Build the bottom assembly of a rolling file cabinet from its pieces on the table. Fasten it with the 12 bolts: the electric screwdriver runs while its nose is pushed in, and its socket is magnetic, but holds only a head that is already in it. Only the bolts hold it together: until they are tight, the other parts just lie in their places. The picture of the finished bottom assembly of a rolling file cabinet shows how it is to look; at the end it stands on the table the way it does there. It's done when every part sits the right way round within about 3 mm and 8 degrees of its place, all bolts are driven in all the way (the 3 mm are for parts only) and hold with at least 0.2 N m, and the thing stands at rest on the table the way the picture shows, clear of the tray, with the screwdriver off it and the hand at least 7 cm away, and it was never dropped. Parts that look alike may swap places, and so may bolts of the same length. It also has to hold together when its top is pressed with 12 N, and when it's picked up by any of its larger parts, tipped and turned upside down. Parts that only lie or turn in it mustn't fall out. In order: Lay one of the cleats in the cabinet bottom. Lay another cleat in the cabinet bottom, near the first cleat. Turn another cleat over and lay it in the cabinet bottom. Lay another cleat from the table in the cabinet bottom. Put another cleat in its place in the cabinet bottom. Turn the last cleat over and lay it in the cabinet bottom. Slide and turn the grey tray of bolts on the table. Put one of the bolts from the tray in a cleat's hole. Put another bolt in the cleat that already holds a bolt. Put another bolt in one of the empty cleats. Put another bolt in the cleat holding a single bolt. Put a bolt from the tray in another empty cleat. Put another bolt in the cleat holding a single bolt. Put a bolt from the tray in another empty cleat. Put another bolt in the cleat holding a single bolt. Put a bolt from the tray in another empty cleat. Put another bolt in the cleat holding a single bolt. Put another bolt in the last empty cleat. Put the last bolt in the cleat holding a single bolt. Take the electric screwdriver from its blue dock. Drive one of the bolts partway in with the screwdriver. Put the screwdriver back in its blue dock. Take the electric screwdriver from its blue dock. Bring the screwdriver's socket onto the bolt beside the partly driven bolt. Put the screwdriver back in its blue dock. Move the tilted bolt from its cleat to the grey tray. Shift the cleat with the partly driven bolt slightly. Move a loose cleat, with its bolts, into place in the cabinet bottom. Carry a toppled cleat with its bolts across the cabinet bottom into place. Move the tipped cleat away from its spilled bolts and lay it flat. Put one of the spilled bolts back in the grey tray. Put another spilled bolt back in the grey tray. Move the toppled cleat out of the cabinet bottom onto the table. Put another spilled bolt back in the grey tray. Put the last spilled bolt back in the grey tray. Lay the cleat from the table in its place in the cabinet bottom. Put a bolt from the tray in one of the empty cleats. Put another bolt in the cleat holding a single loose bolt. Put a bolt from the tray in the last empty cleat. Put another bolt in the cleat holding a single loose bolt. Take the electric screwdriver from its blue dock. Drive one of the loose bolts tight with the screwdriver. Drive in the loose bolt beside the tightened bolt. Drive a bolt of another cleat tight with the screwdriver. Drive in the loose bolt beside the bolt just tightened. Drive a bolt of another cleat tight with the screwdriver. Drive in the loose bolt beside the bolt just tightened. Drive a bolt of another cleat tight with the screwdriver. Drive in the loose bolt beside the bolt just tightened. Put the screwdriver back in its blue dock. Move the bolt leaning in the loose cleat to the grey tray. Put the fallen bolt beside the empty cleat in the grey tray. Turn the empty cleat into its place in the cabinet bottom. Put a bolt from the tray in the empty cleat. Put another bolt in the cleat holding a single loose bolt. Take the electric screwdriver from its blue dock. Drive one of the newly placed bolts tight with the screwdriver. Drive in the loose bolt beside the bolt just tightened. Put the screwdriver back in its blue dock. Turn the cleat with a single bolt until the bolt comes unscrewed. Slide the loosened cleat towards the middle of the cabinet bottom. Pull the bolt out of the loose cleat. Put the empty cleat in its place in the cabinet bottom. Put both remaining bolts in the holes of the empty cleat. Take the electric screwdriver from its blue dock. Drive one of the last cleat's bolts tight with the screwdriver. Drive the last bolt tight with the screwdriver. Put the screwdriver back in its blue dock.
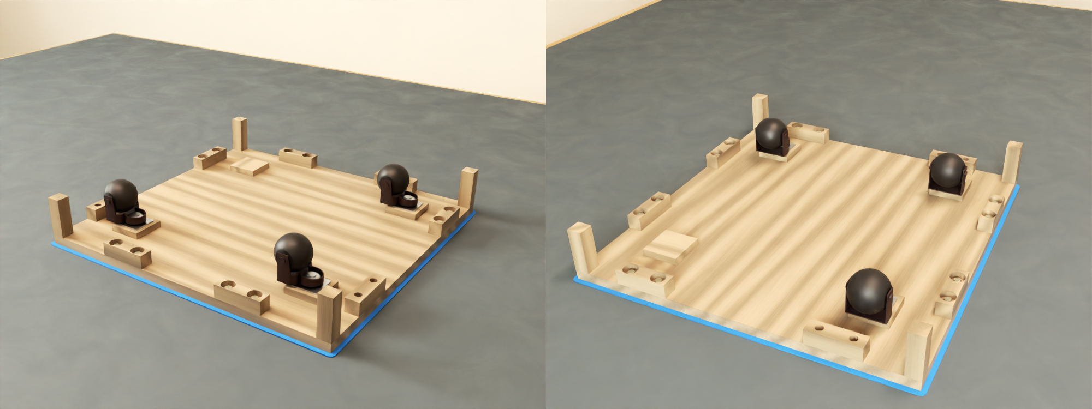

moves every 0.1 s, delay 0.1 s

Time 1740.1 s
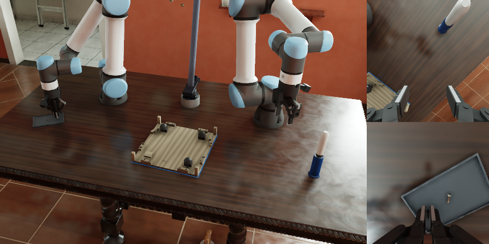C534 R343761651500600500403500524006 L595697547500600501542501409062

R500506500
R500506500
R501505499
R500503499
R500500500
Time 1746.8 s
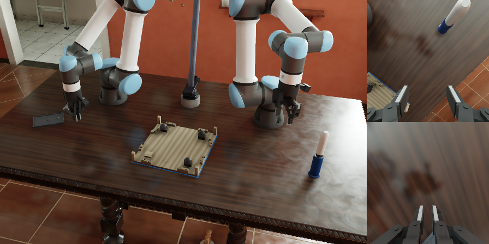C534 R377751630499600500444500417013 L595697547500600501542501409062

R519497490499481499500
R519497489500481499513
R519497489500481499500
R518497489500481499500
R518497489500482500500
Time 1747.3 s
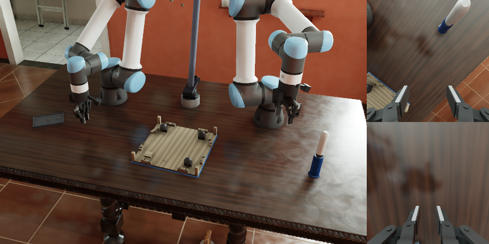C534 R387750624500600500477500403026 L595697547500600501542501409062

R519498489500482500500
R519498489499481499500
R518498489499481499500
R518499488500481500500
R518500488500481500500
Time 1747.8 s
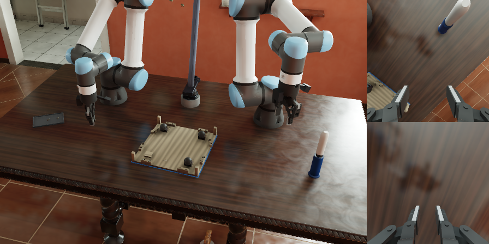C534 R397749618499600500512500401026 L595697547500600501542501409062

R518500489500481499500
R518499489500482499500
R519499489500482499500
R519498488499481500500
R519498489499481500500
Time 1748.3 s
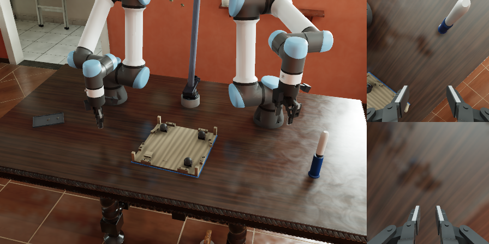C534 R407748612499600500546500411026 L595697547501600501542501409062

R519498489500481499500
R518498489500481499500
R518499489500481499500
R518500488500481500500
R518500489500482500500
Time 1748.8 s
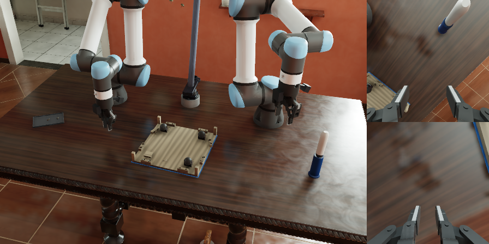C534 R417748606499600500575500433026 L595697547501600501542501409062

R518500489499481499500
R518501490499481499500
R519501490500482500500
R519500489500482500500
R519500489500481499500
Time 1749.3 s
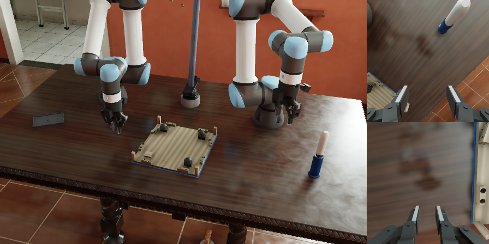C534 R427748600499600500593501463026 L595697547501600501542501409062

R519500489500481499500
R518501489500481500500
R518501490499481500500
R518500490499482499500
R519500489500481499500
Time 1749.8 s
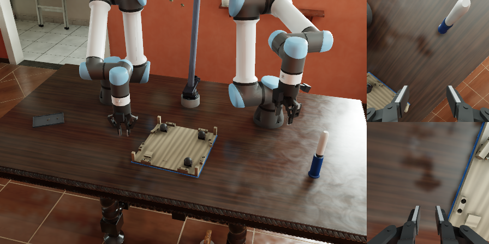C534 R437748594500600500600500495026 L595697547501600501542500409062

R518501489500481500500
R518501489500481500500
R518502490500482499500
R518502490500482499500
R518502489499481500500
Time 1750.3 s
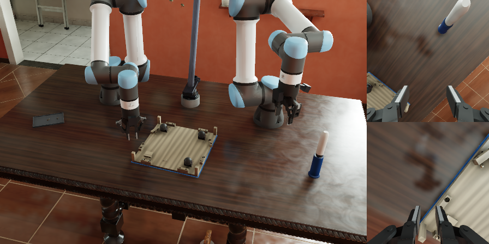C534 R447749588500600500594500533026 L595697547501600501542501409062

R518502489499481500500
R518502489500481500500
R518502489500481500500
R519503488500481499500
R519503488500482499500
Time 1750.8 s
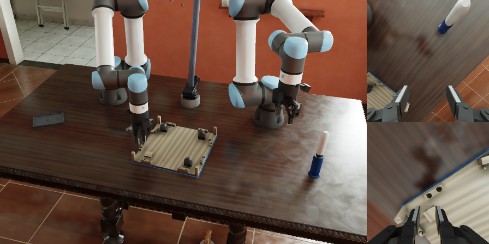C534 R457750581500600500576500565026 L595697547501600501542500409062

R519503490500482500500
R518503490499481500500
R518503490499481499500
R518502489500481499500
R519502488500481500500
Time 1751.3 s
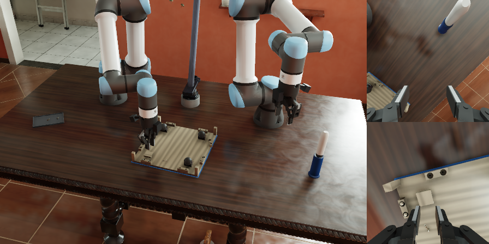C534 R467751576500600500549500587026 L595697547501600501542500409062

R519503489500481500500
R518503490500482500500
R519502490499482499500
R519503490499481499500
R517503490500482500500
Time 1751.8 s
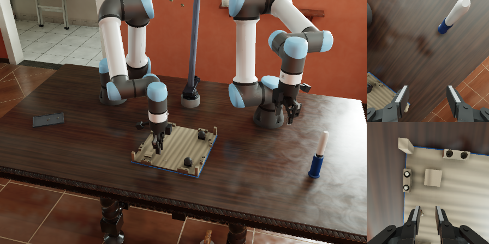C534 R478753570500600500515500599026 L595697547501600501542500409062

R515502491500485500500
R512501493500489499500
R508501495500492500500
R504501497499495500500
hold
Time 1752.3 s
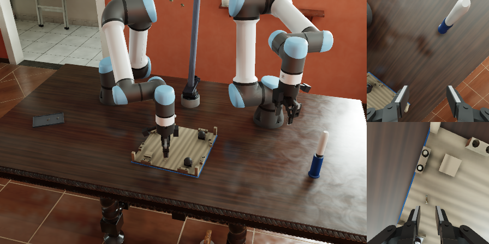C534 R483754566500600500495500600026 L595697547500600501542501409062

R501500500
hold
R500500500
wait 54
R499499499
R499498499500501500486
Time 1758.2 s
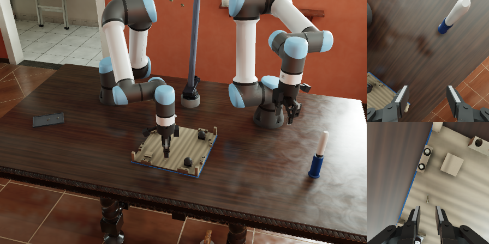C534 R483754566500600499495501600026 L595697547500600501542501409062

R498497500
R499498500500501500500
R499498500
R499499500
hold
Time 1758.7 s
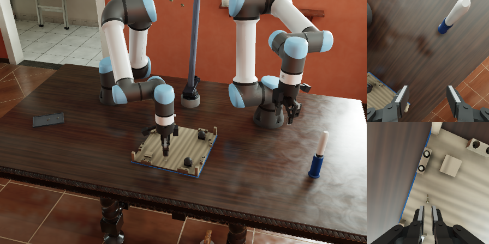C534 R483753566500600499497501600012 L595697547500600501542501409062

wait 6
R500501500
R500503500
R500505500
R500506500
R500506500
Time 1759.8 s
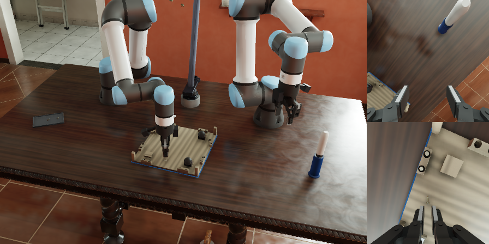C534 R483754566500600499496501600012 L595697547500600501542501409062

R500506500
R500506500
R500506500500501500500
R500505500
R499505500
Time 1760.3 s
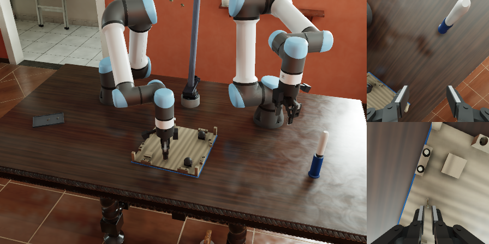C534 R483758566500600500497500600012 L595697547500600501542501409062

R499505500
R500505499
R500505499
R500505500
R500506500
